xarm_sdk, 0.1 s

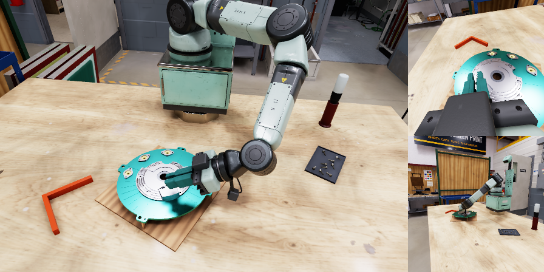R 488 -4 105, 3 -90 -44, -100 -5 5, 8. Camera 916 107 600, -78 -6 -62, -11 99 3
arm.set_servo_cartesian([487.6, -4.3, 104.8, 173.9, -63.8, -81.4])
arm.set_gripper_position(74)

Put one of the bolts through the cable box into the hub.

arm.set_servo_cartesian([485.1, -1.7, 119.1, 158.4, -56.2, -63.7])
arm.set_gripper_position(1)
